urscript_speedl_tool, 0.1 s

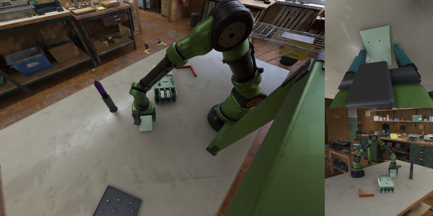R -92 518 294, 0 100 0, 100 0 10, 82. Camera 536, 0 81 58, 100 0 0

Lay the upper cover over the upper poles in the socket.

speedl(in_tool([-0.001, 0.008, 0.005, 0.00, 0.00, 0.00]), a=5)
rq_move(32)
